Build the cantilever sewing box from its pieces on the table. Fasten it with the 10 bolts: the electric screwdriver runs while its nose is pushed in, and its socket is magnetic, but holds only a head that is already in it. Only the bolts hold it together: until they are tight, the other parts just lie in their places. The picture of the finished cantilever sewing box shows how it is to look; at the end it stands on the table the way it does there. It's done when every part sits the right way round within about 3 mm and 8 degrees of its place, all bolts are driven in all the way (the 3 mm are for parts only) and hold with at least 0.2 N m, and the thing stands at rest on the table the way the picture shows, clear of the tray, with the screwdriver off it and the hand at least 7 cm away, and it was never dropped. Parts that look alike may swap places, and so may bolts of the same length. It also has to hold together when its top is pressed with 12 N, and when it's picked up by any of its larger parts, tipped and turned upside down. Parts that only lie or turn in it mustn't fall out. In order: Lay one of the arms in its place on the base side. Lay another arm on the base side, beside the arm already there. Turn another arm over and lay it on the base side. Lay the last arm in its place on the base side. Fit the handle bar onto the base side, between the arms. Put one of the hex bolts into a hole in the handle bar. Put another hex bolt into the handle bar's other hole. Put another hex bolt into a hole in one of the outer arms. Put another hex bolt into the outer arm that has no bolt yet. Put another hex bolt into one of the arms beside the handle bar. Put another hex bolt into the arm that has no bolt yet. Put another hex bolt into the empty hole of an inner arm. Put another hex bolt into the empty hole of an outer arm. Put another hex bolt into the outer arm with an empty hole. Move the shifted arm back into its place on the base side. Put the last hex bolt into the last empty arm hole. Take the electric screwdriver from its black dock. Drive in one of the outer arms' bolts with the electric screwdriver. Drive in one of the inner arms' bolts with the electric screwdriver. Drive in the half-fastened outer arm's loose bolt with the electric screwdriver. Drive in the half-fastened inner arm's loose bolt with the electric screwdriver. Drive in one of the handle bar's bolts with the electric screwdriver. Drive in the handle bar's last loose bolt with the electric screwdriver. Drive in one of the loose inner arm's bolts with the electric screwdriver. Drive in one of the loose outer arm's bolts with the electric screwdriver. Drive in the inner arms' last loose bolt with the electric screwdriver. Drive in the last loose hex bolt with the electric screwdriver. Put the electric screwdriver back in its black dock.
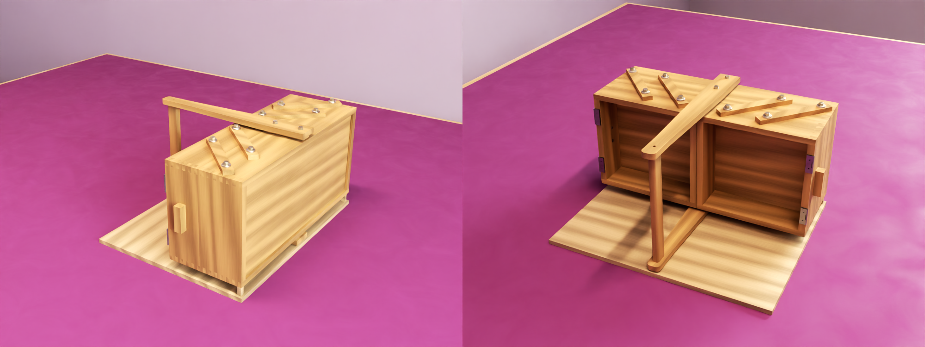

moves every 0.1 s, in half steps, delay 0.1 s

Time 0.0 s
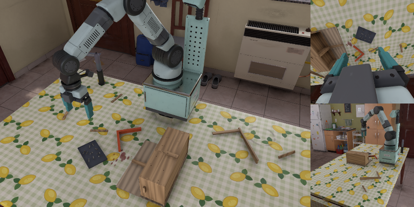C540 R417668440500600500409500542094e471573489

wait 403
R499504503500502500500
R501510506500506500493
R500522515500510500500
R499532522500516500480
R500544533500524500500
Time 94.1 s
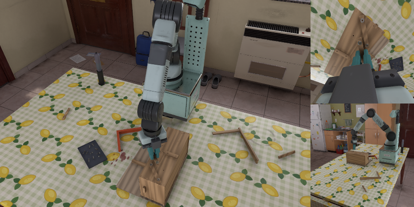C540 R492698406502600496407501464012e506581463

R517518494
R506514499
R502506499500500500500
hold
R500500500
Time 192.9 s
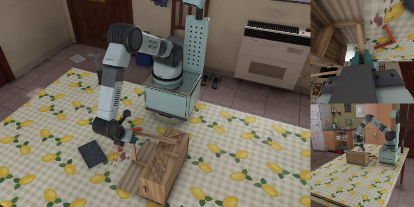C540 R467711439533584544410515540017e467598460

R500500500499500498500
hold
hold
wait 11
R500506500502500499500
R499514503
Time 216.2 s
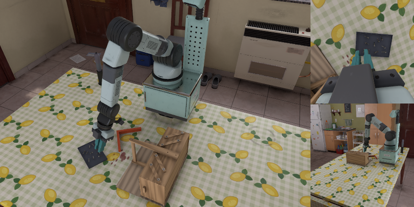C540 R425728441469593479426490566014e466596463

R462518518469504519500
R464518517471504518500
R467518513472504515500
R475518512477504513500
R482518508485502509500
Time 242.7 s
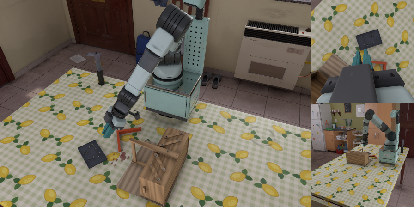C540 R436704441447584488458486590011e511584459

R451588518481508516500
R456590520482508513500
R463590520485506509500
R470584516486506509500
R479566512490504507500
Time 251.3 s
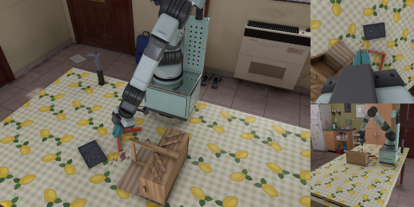C540 R453694431462593498444479580007e513577468

R579498461524486476500
R582502462523484474500
R582502464523484474500
R581504465522484472500
R582508462520484473500
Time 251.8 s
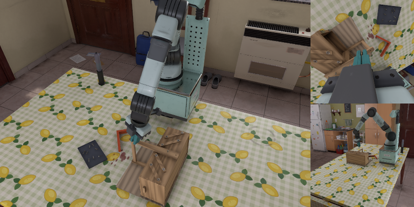C540 R474693422483597515429477566007e509578466

R582510462520484471500
R580510463518486472500
R577510466518486472500
R577508466518484472500
R573504468515486471500
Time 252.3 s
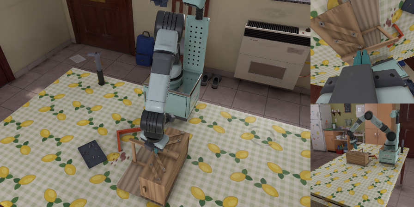C540 R495695412504595531415487552007e507587457

R568502471514488474500
R557502476511490477500
R540504481508492483500
R521504488504496489500
R511506495
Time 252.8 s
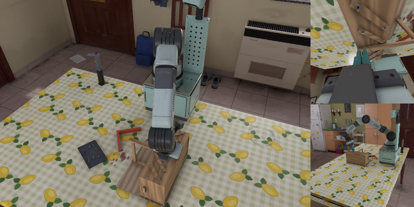C540 R510696406519589542409499542007e505597449

R504504498502500499500
hold
R500502500500500500500
hold
hold
hold
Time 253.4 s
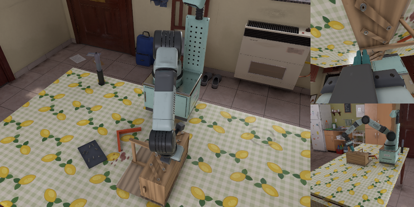C540 R510697406520588543409500542007e505599448

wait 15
R501500502
R503502507
R506506513
R507508521
R508510523
R507508515
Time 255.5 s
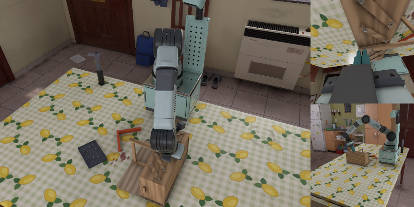C540 R512698409520588543409500542007e505597449

R505508506502500499500
R504506503
R501504502
R499504498
hold
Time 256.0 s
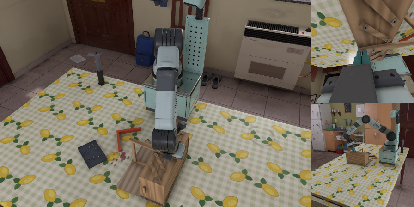C540 R513700410520588543409500542007e506597449

R502502499
R503502501
R501502502
R499502503
R498504501
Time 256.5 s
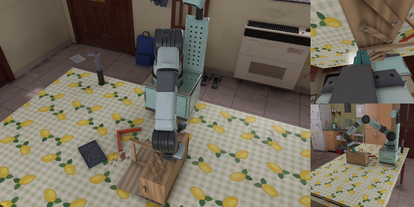C540 R513701410520588543409500542007e506598448

R499504498
hold
hold
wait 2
R500500500500500500514
R500500500500500500507
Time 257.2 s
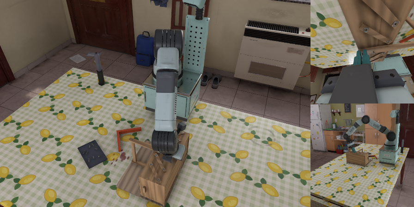C540 R513701410520588543409500542007e505598448

hold
hold
hold
hold
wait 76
R500496500
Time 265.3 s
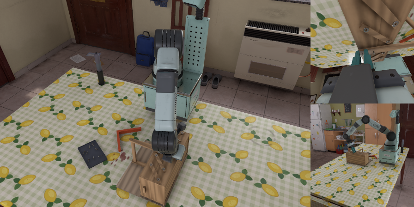C540 R513701410520588543409500542014e505598448

R498492501498498501500
R488488503496498500500
R477486507491498500500
R460484510487496500500
R442484514481492498500
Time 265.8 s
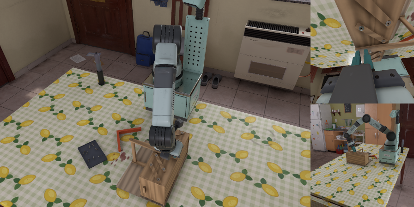C540 R509699411519590540409502541014e504595450

R423488518475490498500
R411490522473488499503
R405488522470488501500
R409486523470488501496
R409484523470486501500
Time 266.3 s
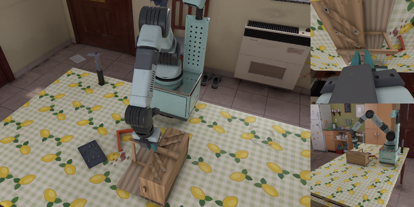C540 R488695416517597519405511530017e494584461

R407488523470486501500
R404494525469488504500
R408500525470488503500
R404500525471486505500
R407502523469486505500
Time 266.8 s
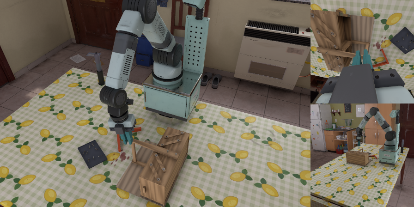C540 R463693423515599493402516514011e481576475

R410504524469488505500
R410512524470488507500
R414522524472488506500
R418536523474488506500
R423550520477490507500
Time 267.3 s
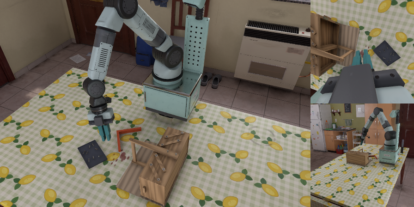C540 R440697429512594469401512499011e463577489

R431564517477492507500
R440572513479492507500
R442578514483492506500
R446580512483494506500
R449584513483496506500
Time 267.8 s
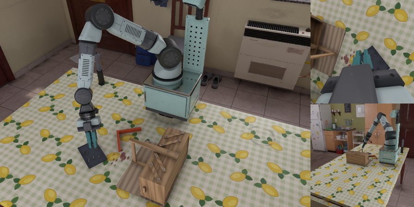C540 R422715433510588453401506490011e438595503

R457582511485496505500
R467572509489496505500
R476560509493496503500
R485544505495498503500
R493528503
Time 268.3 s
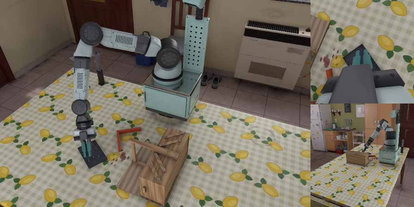C540 R413734435509583444401501485011e423619515

R496514502498500501500
R500506500
hold
hold
R500500500
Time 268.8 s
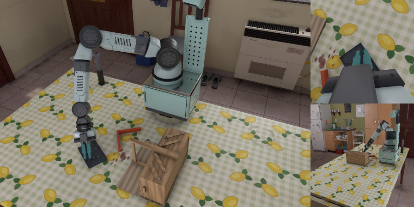C540 R412736435509582443401500485011e421624517

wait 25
R500504500
R500510500
R498516501
R498520501
R498518501
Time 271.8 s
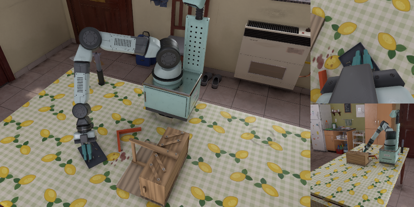C540 R412739436509582443401500485011e420625516

R500512500
hold
hold
R500500500500500500489
hold
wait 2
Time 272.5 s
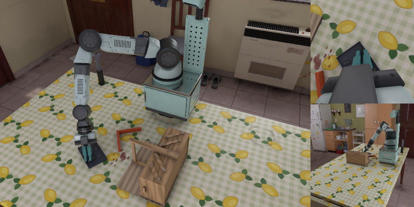C540 R412741436509582443401500485007e420628516

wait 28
R500498500
R500494500
R503484501
R506472499503500501500
R513458499504500500500
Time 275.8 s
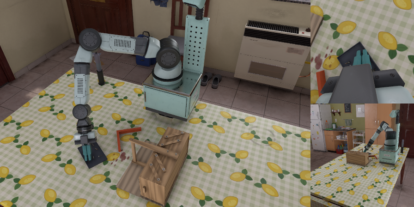C540 R412739436509582443401500485007e420626517

R520442500509500500500
R528426498512500501500
R538416496516500501500e564388444
R543412498518500500500
R547412498521500501500
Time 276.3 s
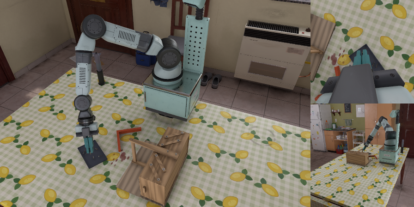C540 R418723435508587451401500486007e429606509

R550420499521500501500
R556420496523500502500
R560428496525500502500
R567436493528500503500
R571454496529502502500
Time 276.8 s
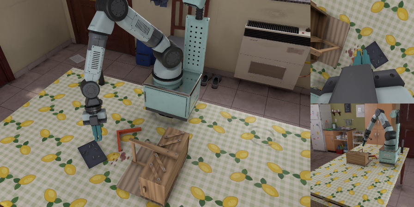C540 R432702435506595468401501486007e456580493

R579468494532502503500
R584480496535500504500
R584490496536500505500
R587498497536500505500
R587502497536502505500
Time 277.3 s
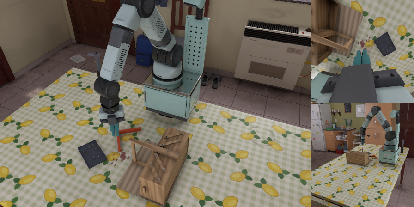C540 R453694434502600496401502488007e481573480

R589502496537502503500e567518449
R588502494537502503500
R587504493535500504500
R586508495536500505500
R586510495537502505500
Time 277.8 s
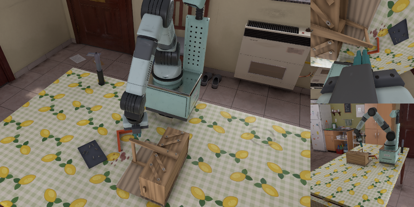C540 R476694432499596528401502489007e498578467

R586510495537502505500
R584508496535500504500
R578506497530500504500
R565506498525502502500
R547508498519502502500
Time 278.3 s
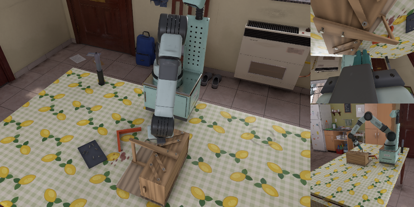C540 R498696431495582557400500490007e510589454

R532508498512500501500
R517508499507500501500
R506508499
hold
hold
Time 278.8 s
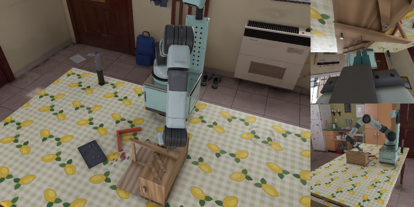C540 R506698431494575566400500491007e514596450

hold
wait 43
R501500502
R499502507
R499506516
R496508524
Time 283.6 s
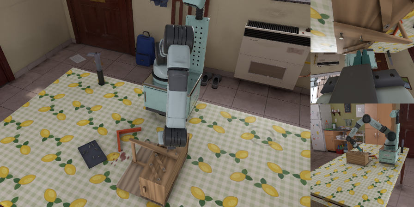C540 R506698432494575565400500491007e514595450

R496510524
R498510519
R501508511
R500506504
R500506500
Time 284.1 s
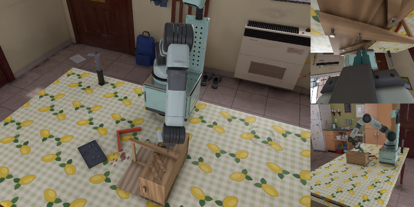C540 R505700437494575565400500491007e514594451

R499504498
hold
R500500500
R501502502
hold
R498502501
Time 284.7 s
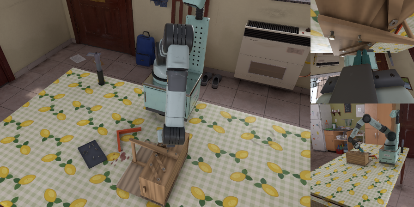C540 R505701437494575565400500491007e514595451

R499504498
hold
hold
R500502500
hold
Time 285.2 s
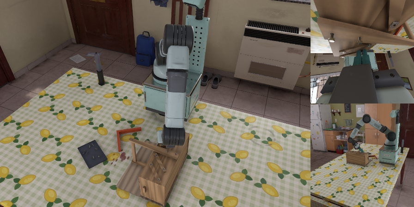C540 R505702437494575565400500491007e514595450

R500500500
R500498500500500500514
R500500500500500500507
hold
hold
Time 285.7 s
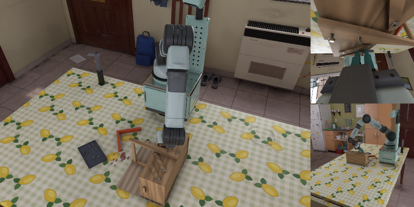C540 R505702437494575565400500491021e514595450

hold
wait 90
R500498500
R500496500
R500492500
R496486500500498496500
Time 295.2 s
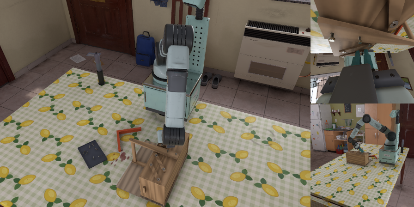C540 R505702437494575565400500491014e514595450

R489484501498496492500
R481484502497492488500
R473484504495488485500
R462488504493484477500
R456492505492480473500
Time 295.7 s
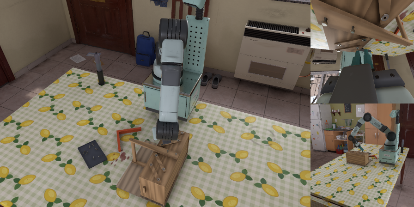C540 R500698437497578563402510484014e509591453

R453492504491478471500
R453490504491478471500
R453488502491480471500
R453486502490480474500
R452486505488478475500
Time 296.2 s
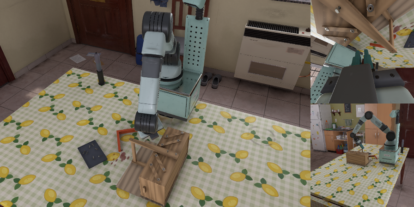C540 R489695438506582557411531466014e497587458

R452488505488478475500
R450492506487476473500
R453496504487478473500
R453498504488478475500
R453498504486478475500
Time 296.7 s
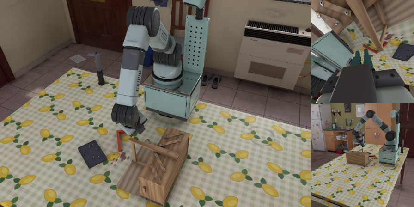C540 R475693439517585549432546443014e484584464

R453500504484476474500
R453500502485476476500
R454500501485476476500
R453500504485478476500
R453500504483478477500
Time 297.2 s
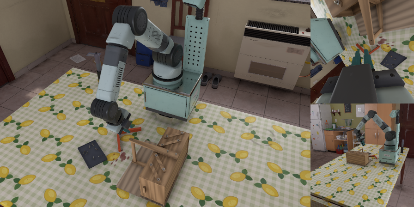C540 R463693440526587542458550424014e472585469

R451500503481476478500
R451504503481476478500
R453510504481476478500
R453520504481476478500
R453528504481478478500
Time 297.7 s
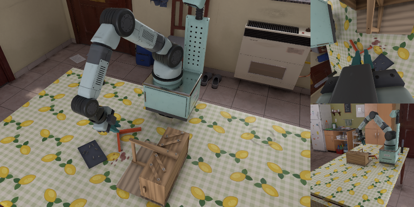C540 R450694441536587534485541410014e460589475

R453540504480478481500
R453552504478478481500e449548508
R455564503478478481500
R456576505478478481500
R455584503479478483500
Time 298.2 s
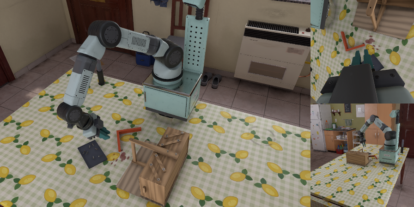C540 R438707442546585526511524403014e446601478

R455590503479480483500
R461590503480482485500
R465584505482484489500
R473570504486488493500
R480554500491492495500
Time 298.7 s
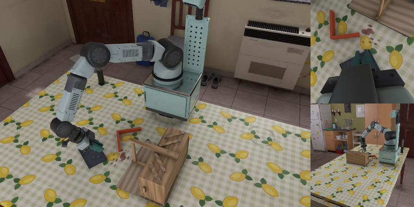C540 R428730443553582520529504404014e432624480

R488534499494496496500
R494520501
hold
hold
hold
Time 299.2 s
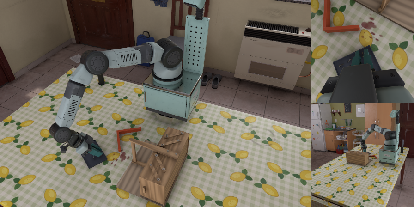C540 R425736443555582518532500405014e430633480

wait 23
R500502500500498500500
R498510501500496500500
R498516501500494500500
R498518501500494500500
R497518499
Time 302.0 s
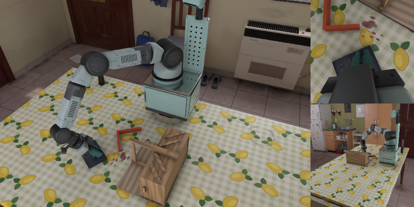C540 R425738443554582520534500406014e430635480

R498514501500498500500
hold
R500502500
R500500500500500500487
R500500500
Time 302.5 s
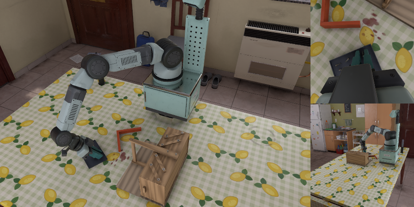C540 R425741443554582521536500407014e430638479

hold
hold
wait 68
R500498500
R502494499
R504482498499500503500
